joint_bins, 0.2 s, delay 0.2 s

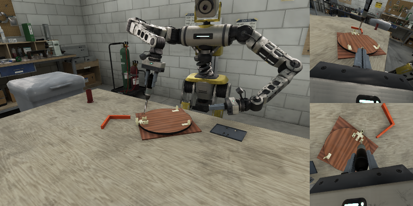R joints 107 32 -115 99 -92 76 -114, 489 -158 218, 19 -15 -97, -1 -99 15, 31. L joints 14 57 -51 95 -21 41 -120, 388 142 98, 31 -94 -15, -95 -31 1, 2. Torso joints 439. Base. Camera 1280 328 481, -80 -47 -37, -49 87 -4

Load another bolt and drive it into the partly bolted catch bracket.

128 128 128 128 128 128 128 48 128 128 128 128 128 127 128 0 128 128 128 128
